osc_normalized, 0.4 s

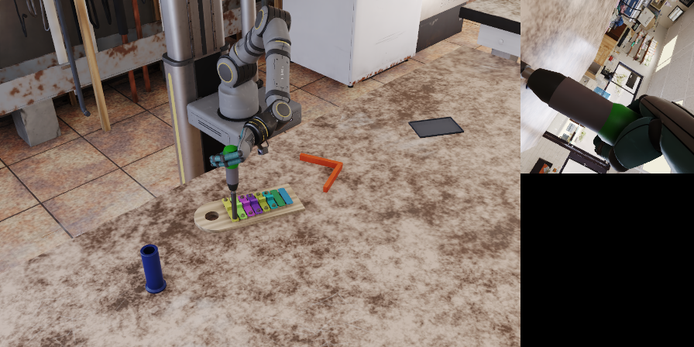R 458 -399 204, -47 -85 -23, 85 -51 16, 0, tips 12 36 101, 17 40 103, 4 36 101. Base. Camera 1393 -1051 967, -62 53 -58, 66 75 -3

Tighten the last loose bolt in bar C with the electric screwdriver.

[0.001, -0.004, -0.008, 0.000, 0.000, 0.000, 1.00, 0.000, 0.000, 0.000, 0.000, 0.000, 0.000, 0.000, 0.000, 0.000, 0.000, 0.000, 0.000]
